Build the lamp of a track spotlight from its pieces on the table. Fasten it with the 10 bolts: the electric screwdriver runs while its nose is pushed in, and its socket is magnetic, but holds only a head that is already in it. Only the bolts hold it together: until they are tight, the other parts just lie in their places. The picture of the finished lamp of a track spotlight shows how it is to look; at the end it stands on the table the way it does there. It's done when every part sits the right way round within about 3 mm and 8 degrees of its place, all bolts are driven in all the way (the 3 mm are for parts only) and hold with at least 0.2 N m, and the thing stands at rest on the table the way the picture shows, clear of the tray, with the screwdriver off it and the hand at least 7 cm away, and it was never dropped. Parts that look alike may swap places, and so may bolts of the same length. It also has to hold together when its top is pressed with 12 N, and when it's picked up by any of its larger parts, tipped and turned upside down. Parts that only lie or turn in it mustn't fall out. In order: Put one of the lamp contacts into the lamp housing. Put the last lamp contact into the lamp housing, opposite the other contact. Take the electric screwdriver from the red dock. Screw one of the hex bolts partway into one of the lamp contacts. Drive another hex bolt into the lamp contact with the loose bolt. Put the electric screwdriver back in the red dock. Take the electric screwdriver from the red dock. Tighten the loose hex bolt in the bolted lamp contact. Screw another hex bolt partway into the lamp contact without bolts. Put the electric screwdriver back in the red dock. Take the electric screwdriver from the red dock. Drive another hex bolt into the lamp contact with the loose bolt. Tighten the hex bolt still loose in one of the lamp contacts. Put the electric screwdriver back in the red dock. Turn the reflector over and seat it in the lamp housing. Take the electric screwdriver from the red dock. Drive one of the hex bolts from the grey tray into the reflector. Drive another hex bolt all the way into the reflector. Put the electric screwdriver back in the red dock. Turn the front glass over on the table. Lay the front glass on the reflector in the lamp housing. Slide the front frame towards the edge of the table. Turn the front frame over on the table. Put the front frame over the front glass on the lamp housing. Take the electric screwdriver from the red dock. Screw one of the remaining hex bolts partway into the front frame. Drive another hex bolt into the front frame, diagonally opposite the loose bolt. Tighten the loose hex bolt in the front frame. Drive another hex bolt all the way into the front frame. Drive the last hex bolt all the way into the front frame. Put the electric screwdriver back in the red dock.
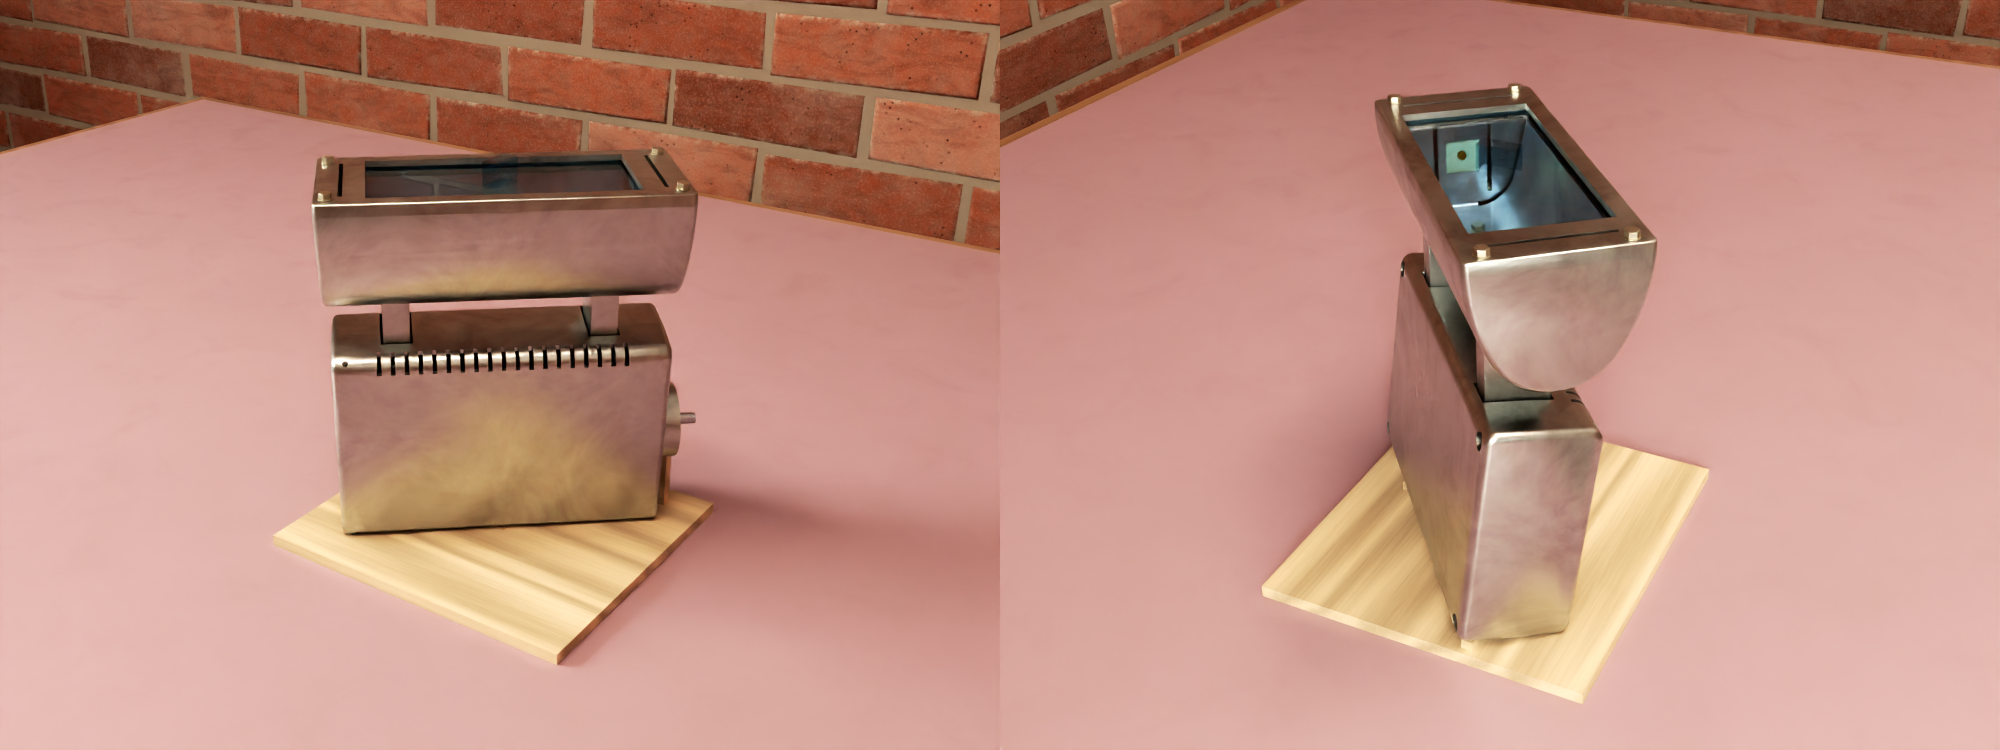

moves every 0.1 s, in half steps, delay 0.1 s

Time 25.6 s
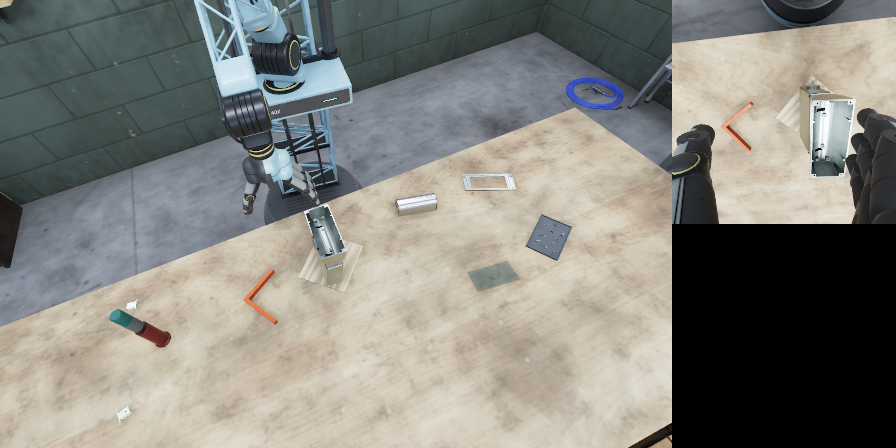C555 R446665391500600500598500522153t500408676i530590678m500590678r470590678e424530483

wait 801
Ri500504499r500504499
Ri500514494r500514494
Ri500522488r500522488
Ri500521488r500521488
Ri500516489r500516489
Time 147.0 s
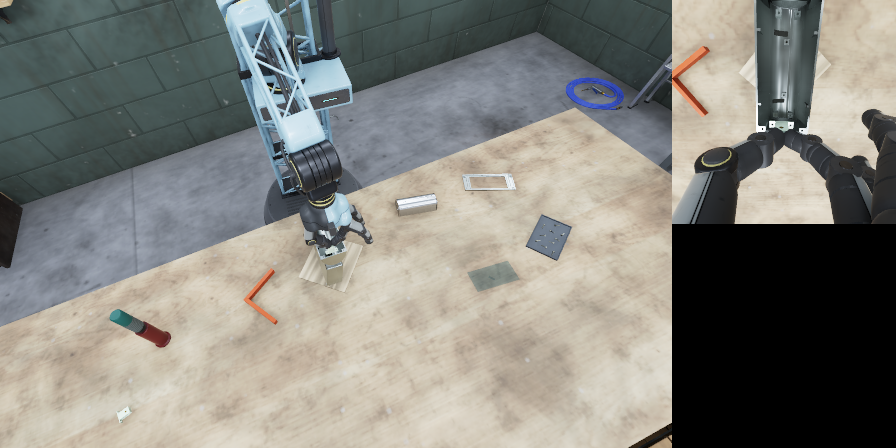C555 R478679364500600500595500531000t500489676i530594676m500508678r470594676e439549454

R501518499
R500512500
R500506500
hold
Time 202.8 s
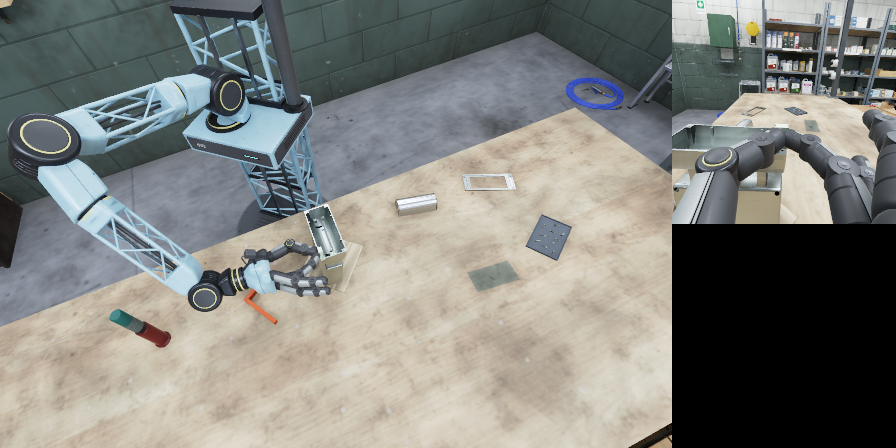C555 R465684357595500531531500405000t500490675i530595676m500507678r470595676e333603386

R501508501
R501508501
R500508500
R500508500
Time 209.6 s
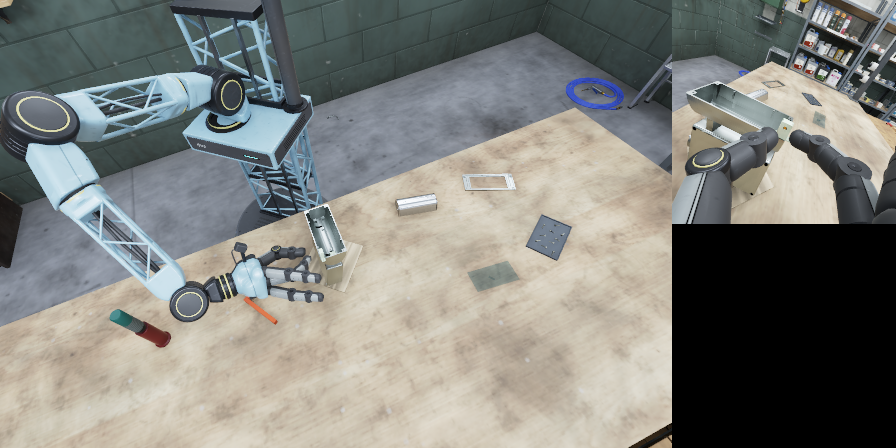C555 R458681355583526549556462426012t500481676i530625657m500516678r470624657e341589388

R511486503453466505500
R511486503455466504500
R511486503456464503500
R511486503458462501500
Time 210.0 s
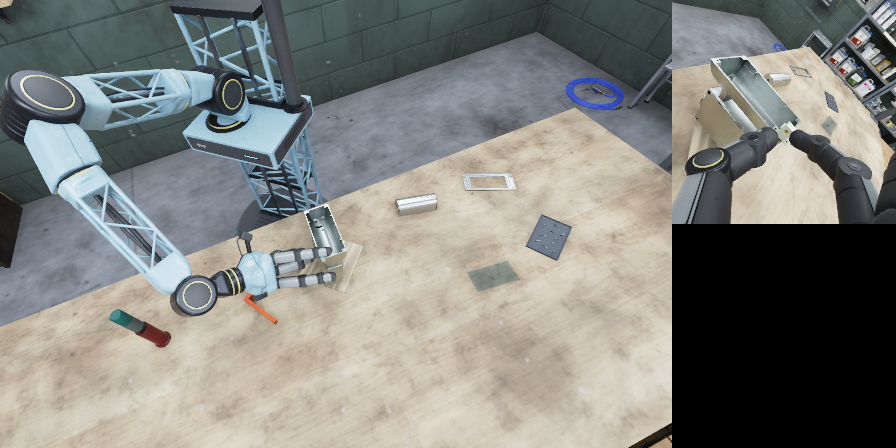C555 R460679356568547556572444459012t500481676i530625657m500516678r470624657e350581389

R511488503458462501500e546460509
R510488505458460501500
R510486505459460500500t500499500m500501500
R510486505460458499500
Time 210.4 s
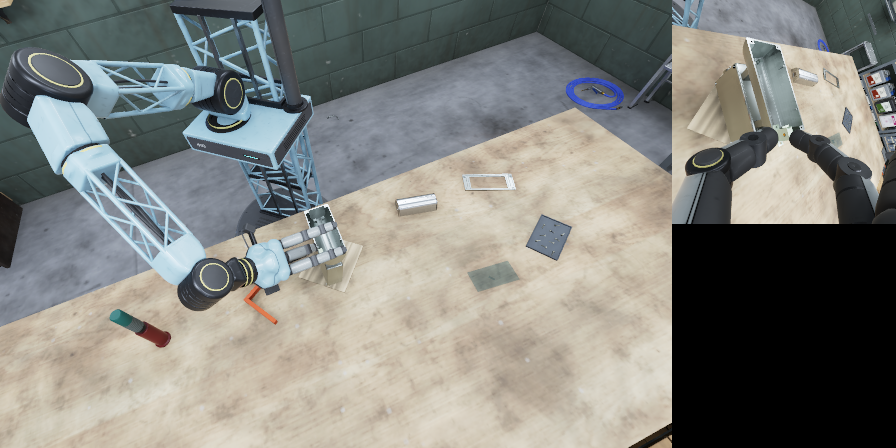C555 R462676356552565556578437501012t500481676i530625657m500516678r470624657e359573391

R510488505463458499500
R511488506463456499500
R512488508463456499500
R511486506465454500500
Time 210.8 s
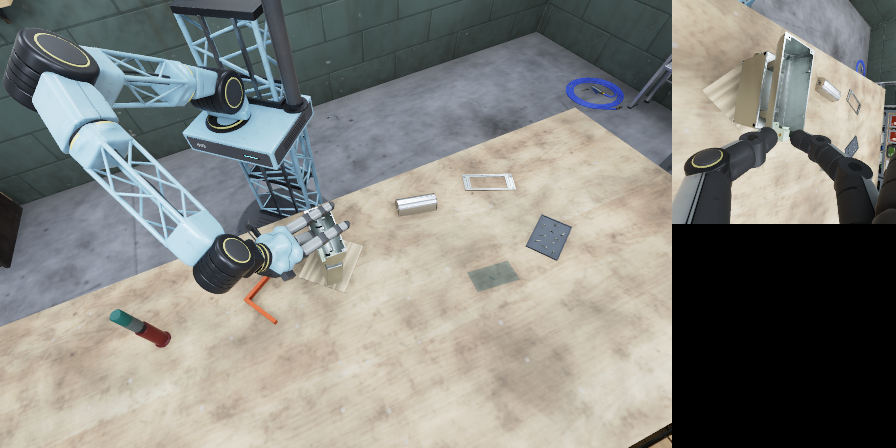C555 R464674357535579550569442543014t500480676i530625657m500517678r470624657e365566394

R511486506466454499500
R511488506469454499500
R508490506469454499500
R510488507469452499500
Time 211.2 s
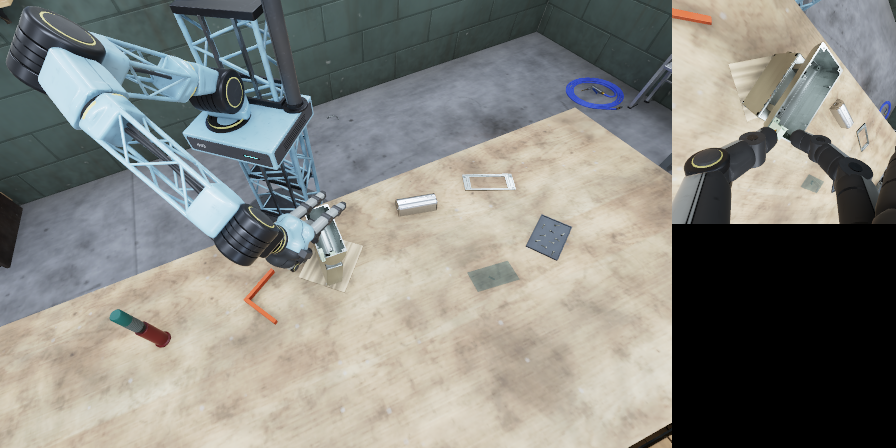C555 R466672358520590539546456577014t500480676i530625657m500517678r470624657e371561398

R510488507469452502500
R510488507470452500500
R510490507472450502500
R508490506472450502500
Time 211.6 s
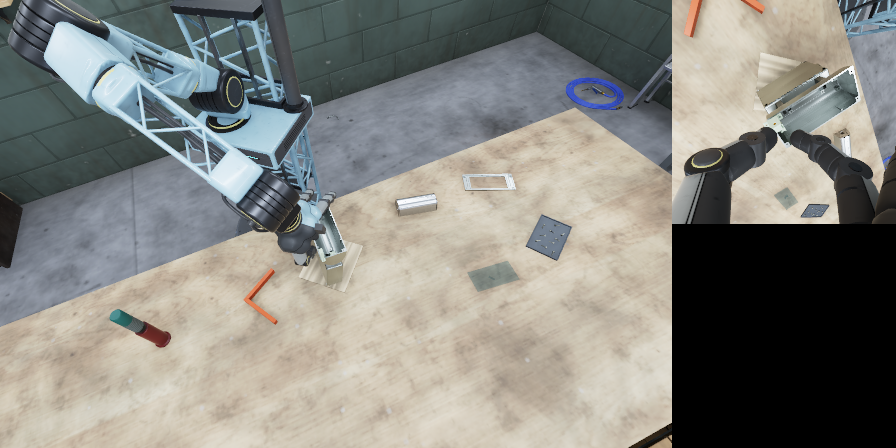C555 R468670359508597523513476596014t500480676i530625657m500517678r470624657e375555402

R511490506473452503500
R508496506476456503500
R507502504480462502500
R504506504483468502500
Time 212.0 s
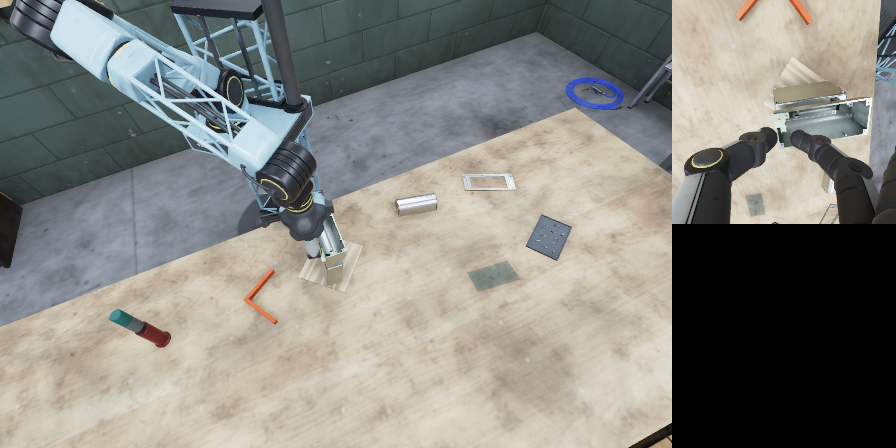C555 R470669360501600507480493598014t500480676i530625657m500517678r470624657e378550407

R503510503487476501500
R501514504493484501500
R501516501496492501500
R501514501
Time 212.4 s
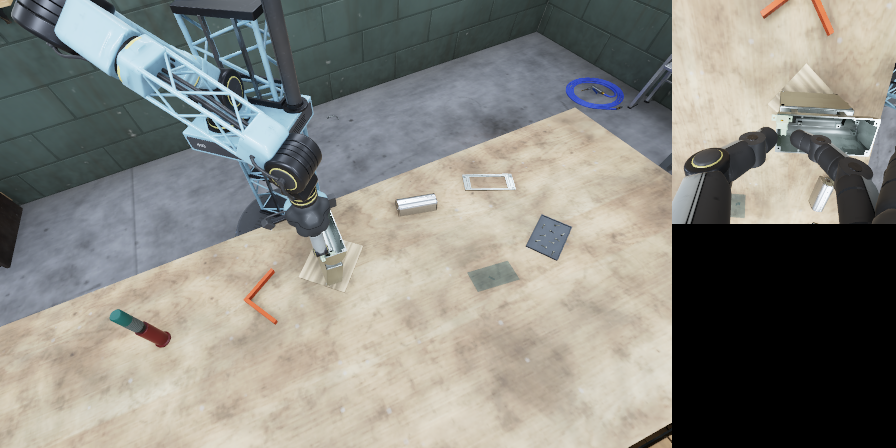C555 R470672360500600501467499594014t500480676i530625657m500517678r470624657e379550407

R500510503
hold
R500500500
hold
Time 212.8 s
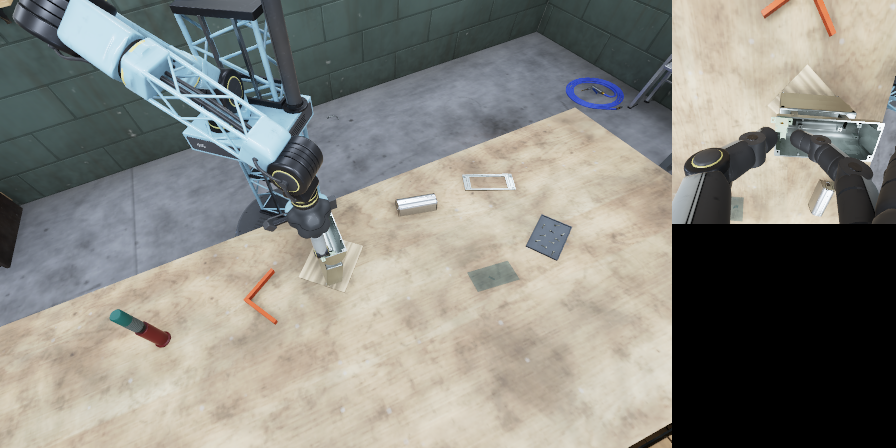C555 R470673360500600501467499594014t500480676i530625657m500517678r470624657e379550407

R500500500
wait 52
R500502500
R500506500500502500500
R500512500500506500500
R501518501499508499500
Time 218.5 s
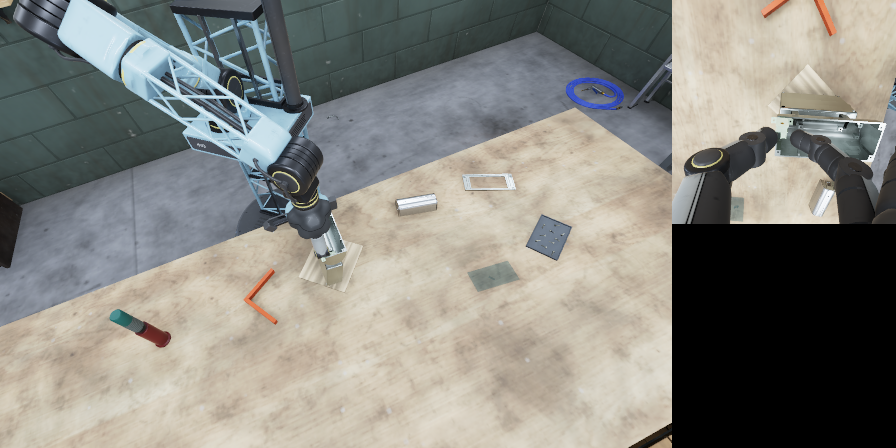C555 R470674360500600501468499595014t500480676i530625657m500517678r470624657e380550406

R501518501
R499514501499504501500
R500508500
R501504501500500500500
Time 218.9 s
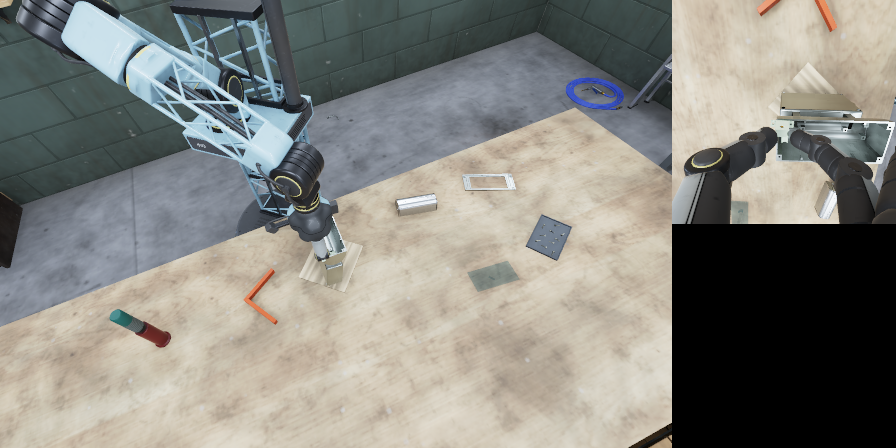C555 R470678361499600500472500596014t500480676i530625657m500517678r470624657e381551406

hold
hold
hold
hold
hold
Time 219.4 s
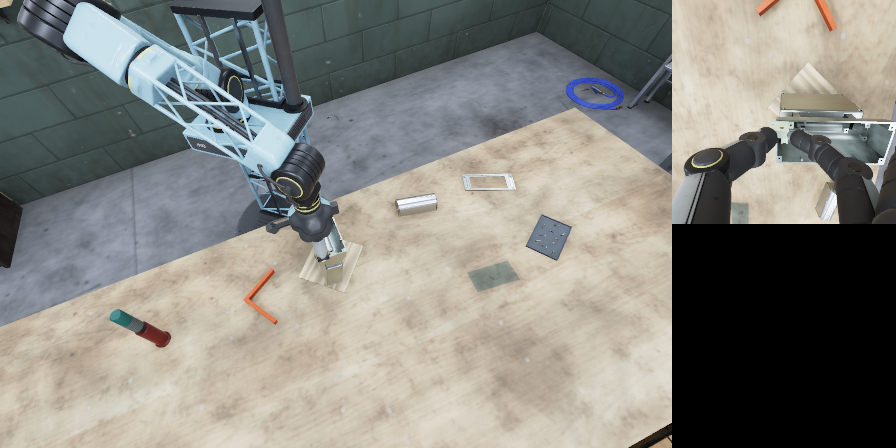C555 R471678361500600500472500596014t500480676i530625657m500517678r470624657e381551405

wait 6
Rt500504500m500497500
Rt500506500m500495500
Rm500495500
Rt500506500m500495500
Rt500506500m500495500
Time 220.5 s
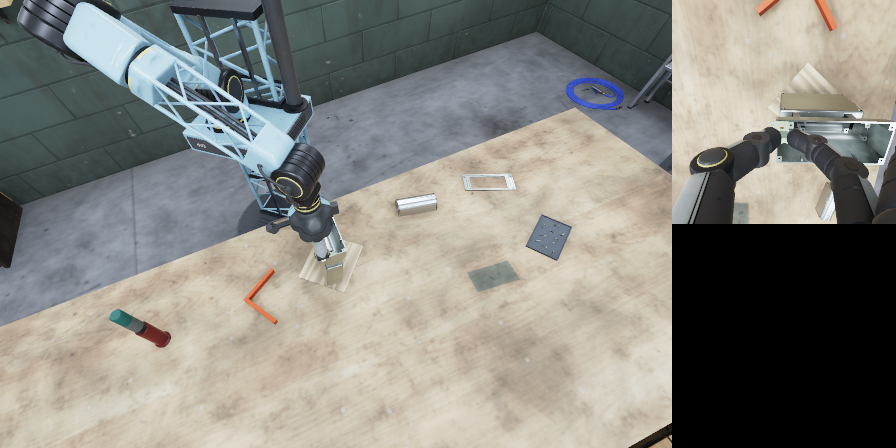C555 R471678361500600500472500596003t500486676i530625657m500512678r470624657e381551405

Rt500505500m500495500
Rt500503499i500499500m500496499
Rt500510495i500497503m500485493r500497503
Rt500519490i500494505m500473485r500494505
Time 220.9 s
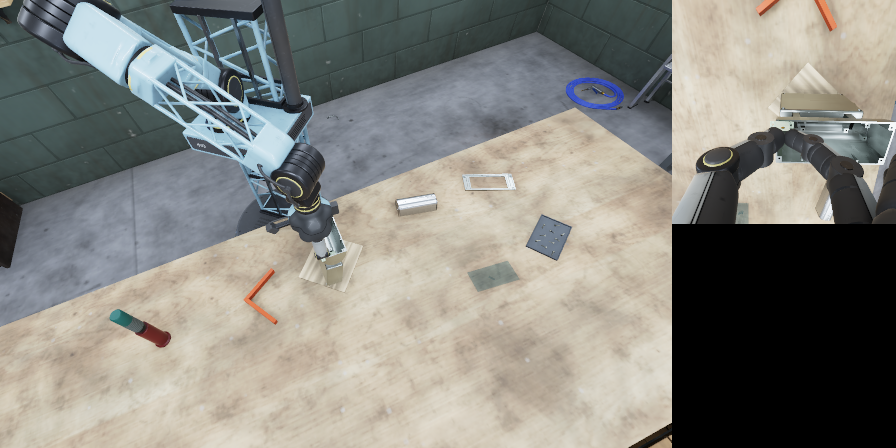C555 R471678361500600500472500596000t500490676i530624658m500509678r470624657e381551405

Rt500525487i500493506m500464478r500493506
Ri500490508r500492506
Ri500492506r500492506
Ri500495503r500492506
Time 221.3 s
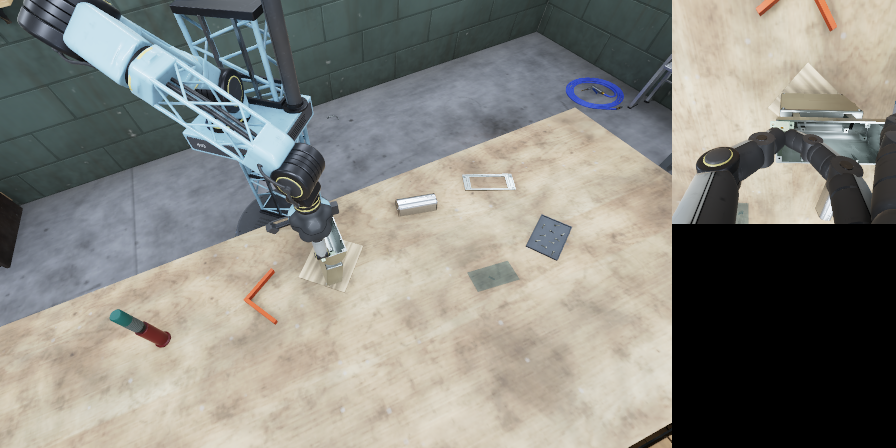C555 R471678361500600500472500596000t500490676i530611668m500509678r470615664e381551405

Ri500498501r500492505
Rr500492505
Ri500503498r500492505
Rr500492505
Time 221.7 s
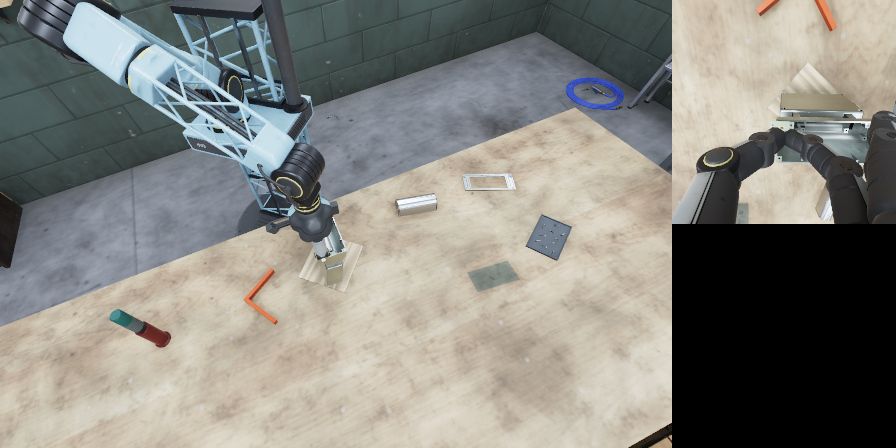C555 R471678361500600500472500596000t500490676i530604673m500509678r470606671e381551405

Rr500492504
Rr500492504
Ri500503498
Rr500496502
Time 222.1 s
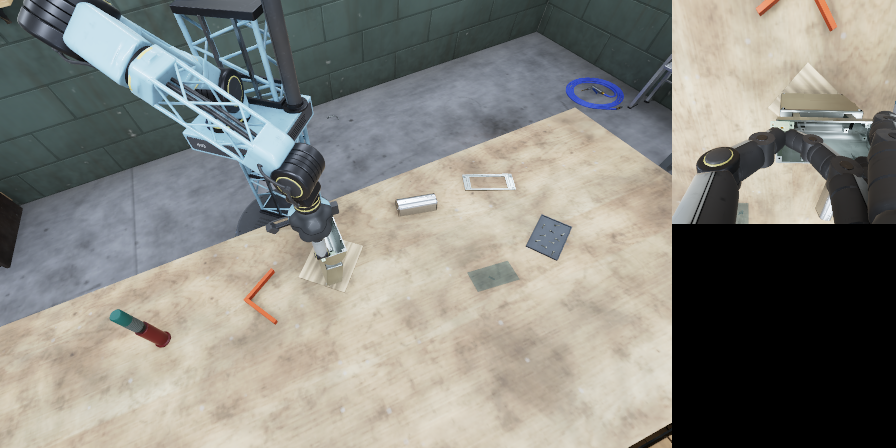C555 R471678361500600500472500596000t500490676i530605672m500509678r470597675e381551405

hold
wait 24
R500498500
R500494500
R500488500
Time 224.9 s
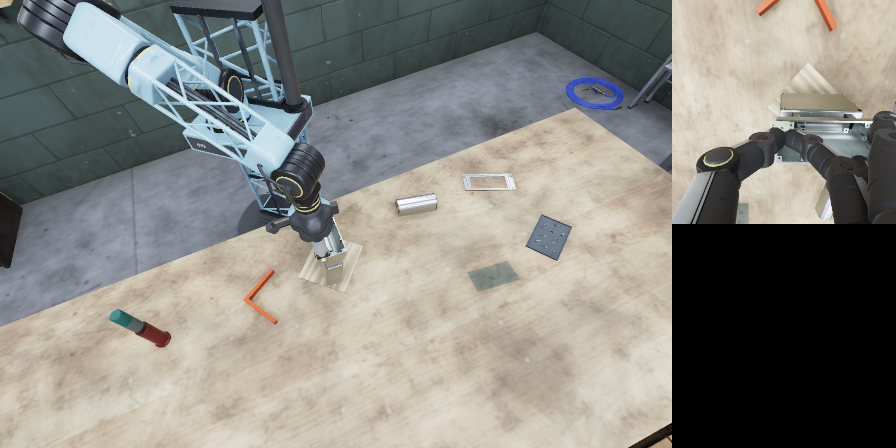C555 R471678361500600500472500596000t500490676i530605672m500509678r470595676e381551406

R500484500500502500500
R500484503500506500500
R500484503501514501500
R500484506501520504500
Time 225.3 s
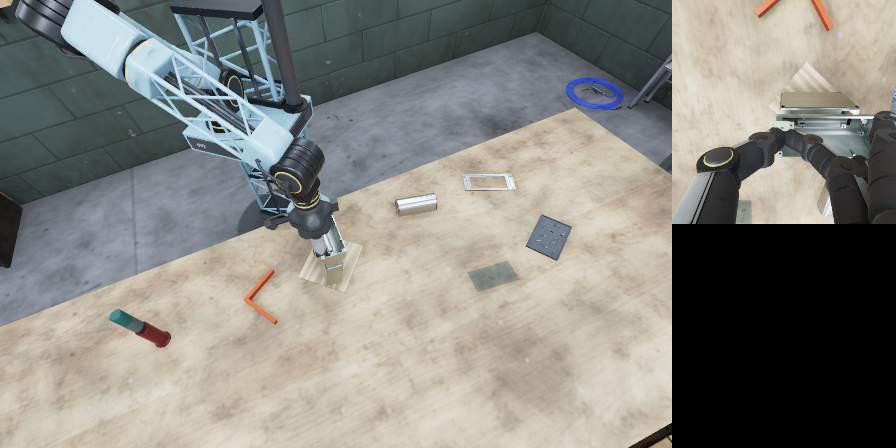C555 R471674361499600500477500597000t500490676i530605672m500509678r470595676e381549408

R500488508501528504500
R501492513501536504500
R500494514501544504500
R500496514501550507500
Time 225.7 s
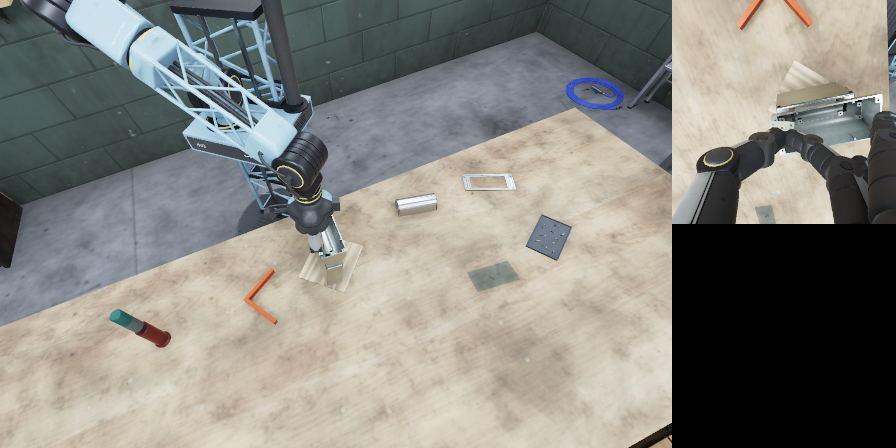C555 R471672363497600502504498600000t500490676i530605672m500509678r470595676e386546411

R500498514501554507500
R501498516500554506500
R498500518498554507500
R498498518498554507500
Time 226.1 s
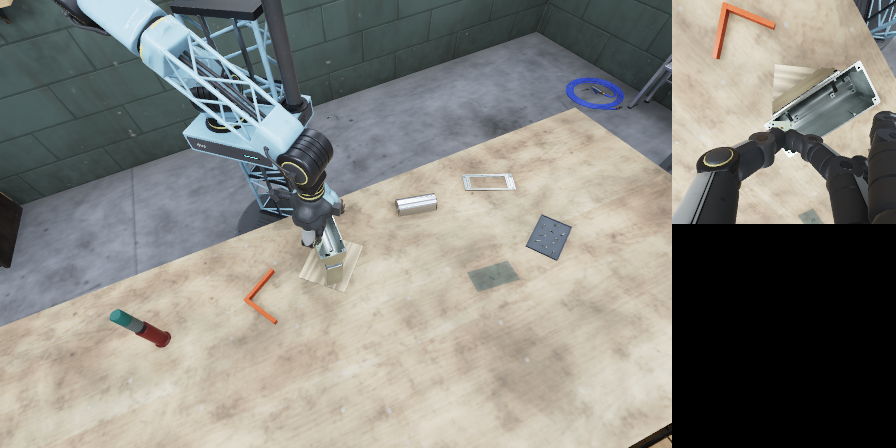C555 R470672367493600504543500590000t500490676i530605672m500509678r470595676e392542416

R499498517498556507500
R497498514497556508500
R498500515496554507500
R499500517496554507500
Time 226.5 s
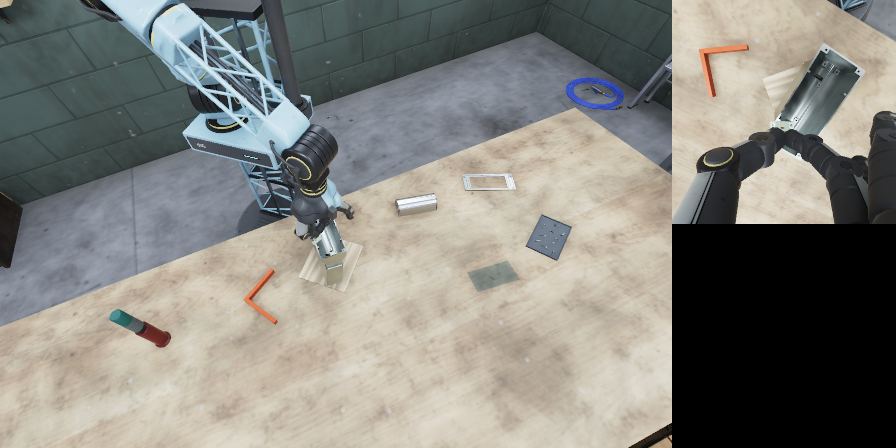C555 R470672370489599505577505564000t500490676i530605672m500509678r470595676e398539421

R498498515496554507500
R499498517494554505500
R499500517494554505500
R498498515494554505500
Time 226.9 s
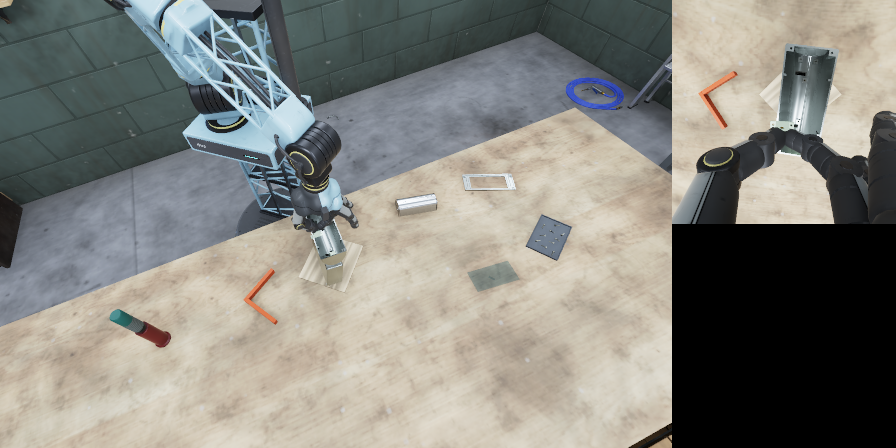C555 R470672374487599506596511527000t500490676i530605672m500509678r470595676e402536425

R498500515494554505500
R498498515493554504500
R498498515493554504500
R498498515493554504500
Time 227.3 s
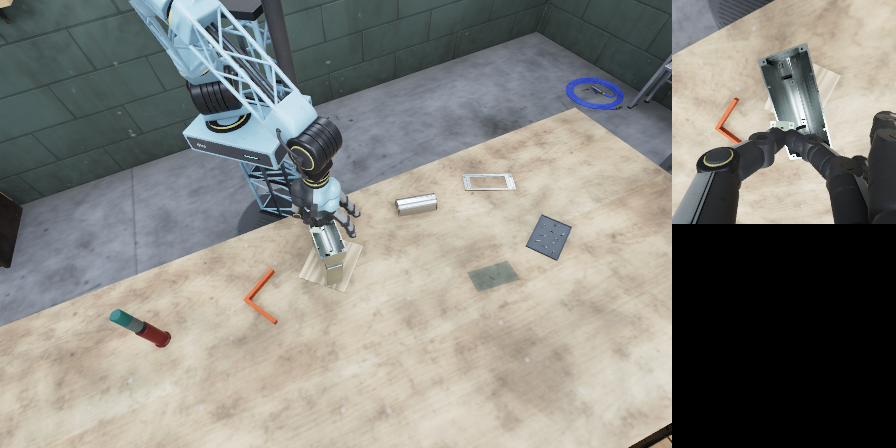C555 R469672377486599506598514486000t500490676i530605672m500509678r470595676e406534430

R498500515493554504500
R498498515493554504500
R498498515491554503500
R497498514491554503500
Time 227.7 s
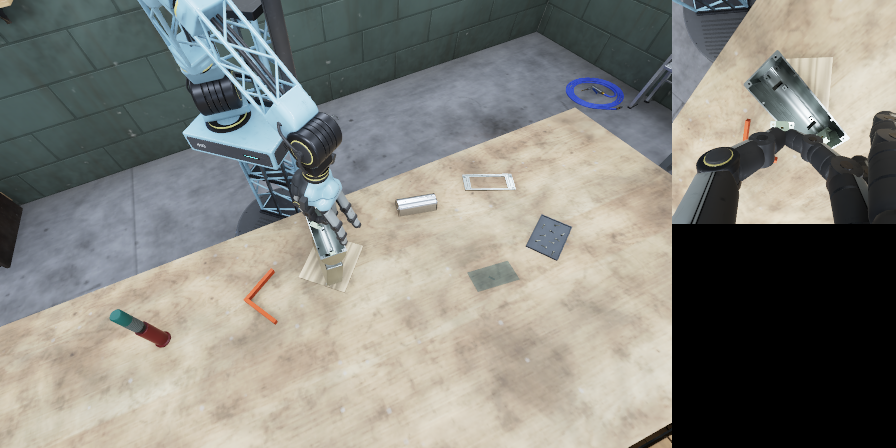C555 R469672380486599506583515447000t500490676i530605672m500509678r470595676e409532435

R497498517491554503500
R497498517491556503500
R498500515491556503500
R498498515493554501500
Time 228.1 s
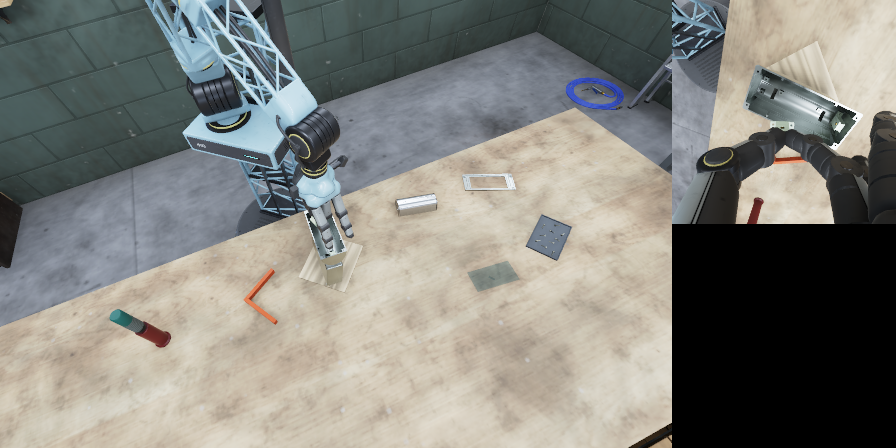C555 R469672384487599505553511416000t500490676i530605672m500509678r470595676e411530440

R497498514492554500500
R497500514492554500500
R497500514492554500500
R497500517492554500500
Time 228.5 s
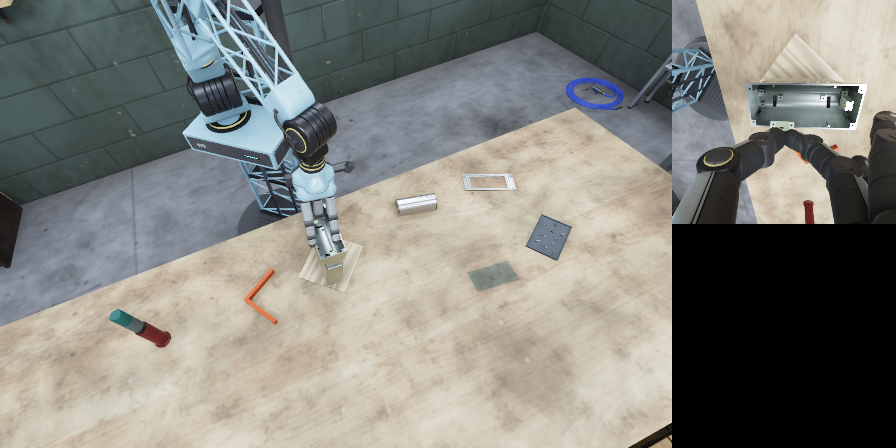C555 R468672387489599504515506401000t500490676i530605672m500509678r470595676e412528445

R497498517493554498500
R497498514493554498500
R497498514494556497500
R498498515494556497500
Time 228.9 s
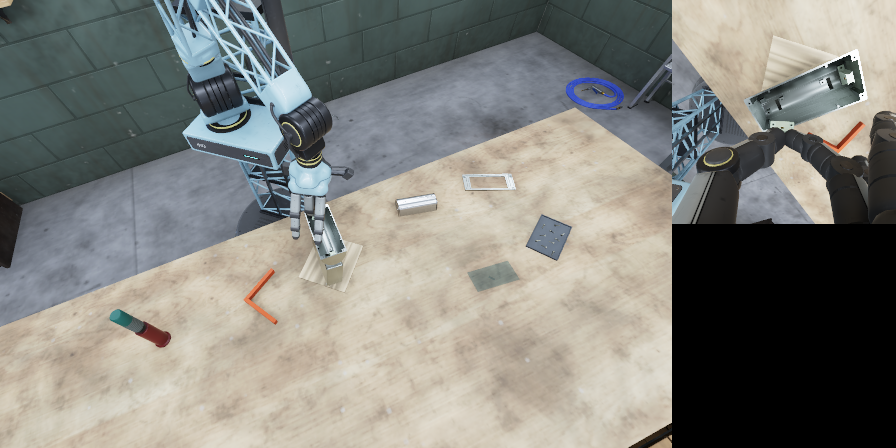C555 R468671390492600503473501404000t500490676i530605672m500509678r470595676e412526450

R495498515494554497500
R497500517494554497500
R497500514494554497500
R497500514497554497500
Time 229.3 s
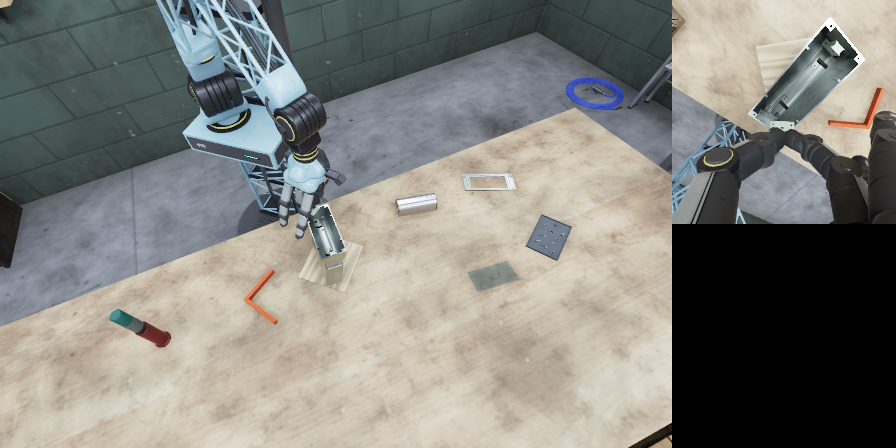C555 R467671394495600502436498423000t500490676i530605672m500509678r470595676e412525455

R497500514497554497500
R495502515496550496500
R495506515496544496500
R495512510499538496500
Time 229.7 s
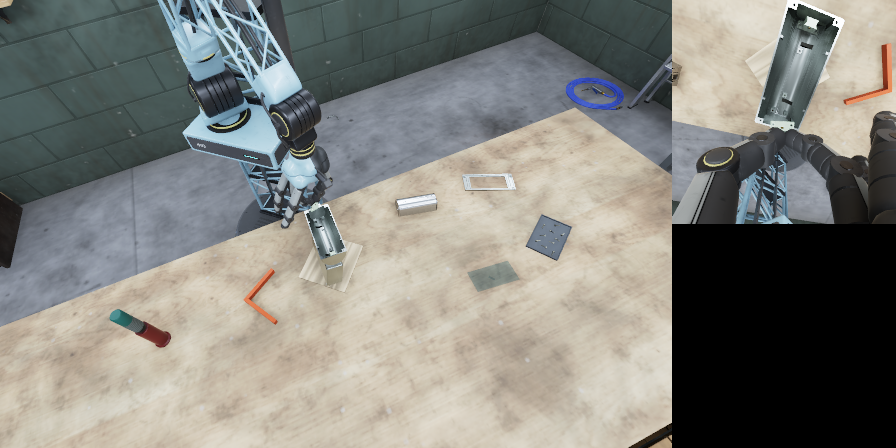C555 R466672397498600500412499452000t500490676i530605672m500509678r470595676e411524459

R498518507500528497500
R498524507499520499500
R497528506499514499500
R498530504
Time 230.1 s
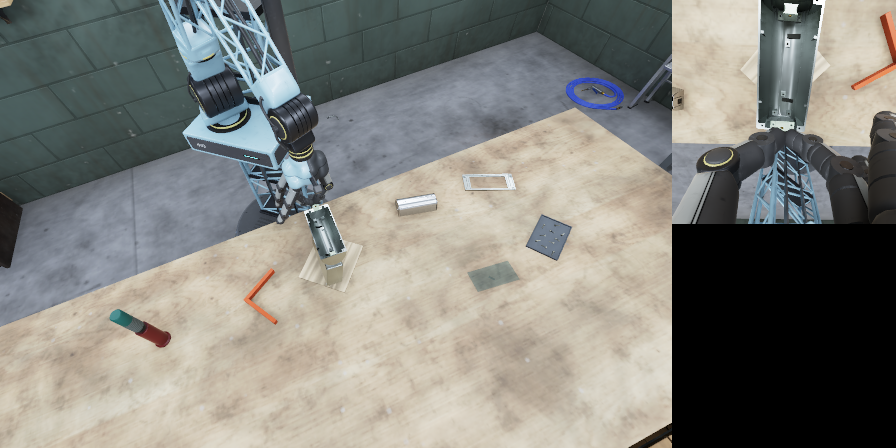C555 R466677398500600500405500468000t500490676i530605672m500509678r470595676e412524457

R500528503
R500522503
R499516501
R499512501
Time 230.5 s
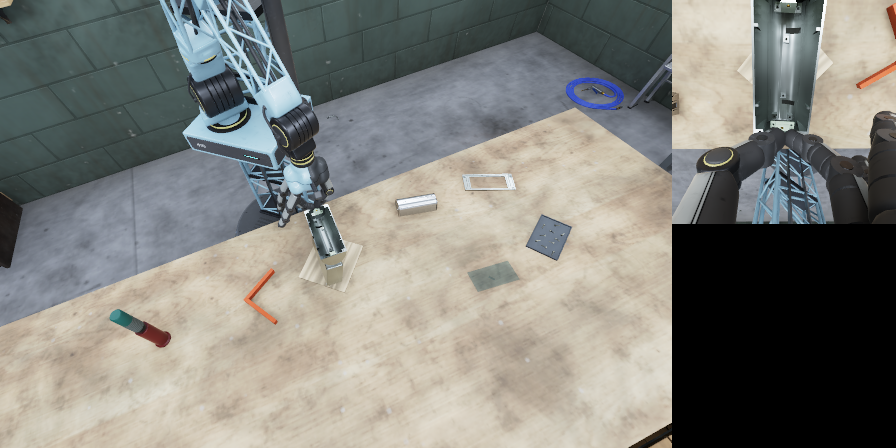C555 R466682398500600500405500469000t500490676i530605672m500509678r470595676e415526454

hold
hold
R500500500
hold
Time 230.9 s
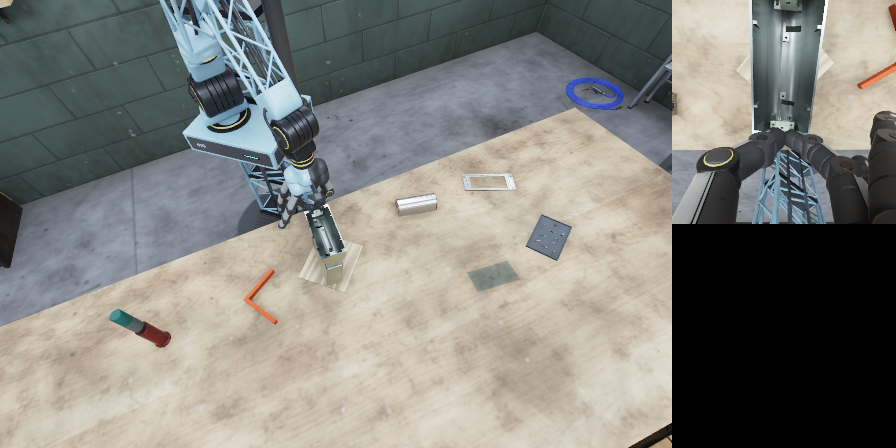C555 R466683399500600500405500469000t500490676i530605672m500509678r470595676e415526454

hold
hold
hold
R500500500500502500500
hold
